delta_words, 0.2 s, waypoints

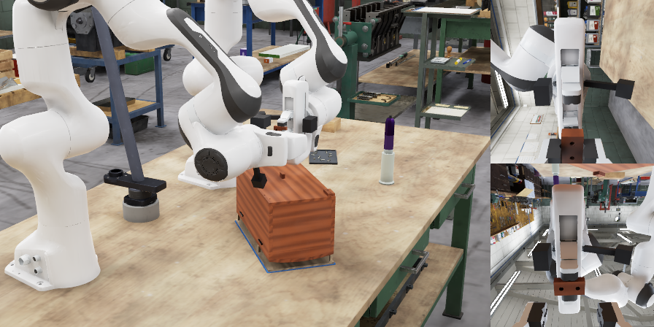R 58 437 1527, 45 4 89, -89 0 45, 42. L 82 438 1567, -49 1 -87, 0 100 1, 16. Camera 757, 0 32 95, 100 1 0

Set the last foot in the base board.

R left 20 near 30 tipnear 7 ccw 6 tipleft 3 L down 6 near 2 tipaway 4 cw 2 tipright 2 close 16
